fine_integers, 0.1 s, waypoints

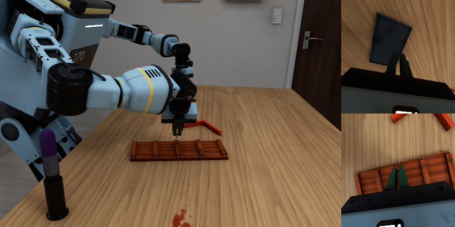R 496 -177 58, -9 50 -86, 99 17 0, 6. L 471 367 61, 8 -4 -100, 75 -65 9, 11. Base. Camera 581 -1079 431, -11 94 -32, 99 12 1
49616,-17735,5769,-17373,-20631,-4713,596,47147,36688,6136,27909,12750,790,1053,0,0,0

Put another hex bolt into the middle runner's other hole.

49609,-17727,5747,-17378,-20629,-4714,0,47023,41185,4655,29279,11511,1248,1053,1,4,1
